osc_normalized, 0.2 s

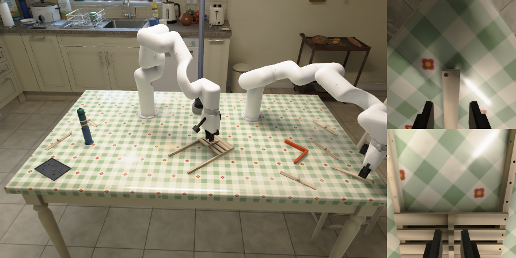R 398 59 88, 0 0 -100, -76 -65 0, 20. L 602 758 65, -3 -2 -100, 73 -69 0, 38. Camera 1507 12 891, -82 -3 -57, -4 100 1

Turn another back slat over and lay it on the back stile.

[0.000, 0.000, 0.000, 0.000, 0.000, 0.000, 0.55, 0.002, 0.004, -0.086, -0.001, 0.001, -0.005, 0.14]
